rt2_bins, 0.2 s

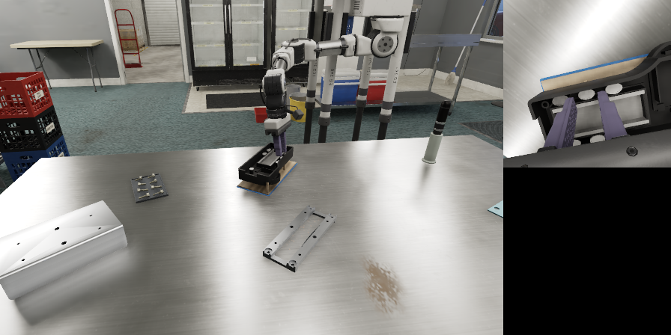R 569 -468 77, 10 12 -99, 82 -57 1, 28. Base. Camera 1502 -672 520, -88 10 -47, 11 99 -1

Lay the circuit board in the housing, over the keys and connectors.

0 134 138 149 125 126 150 190 128 128 128
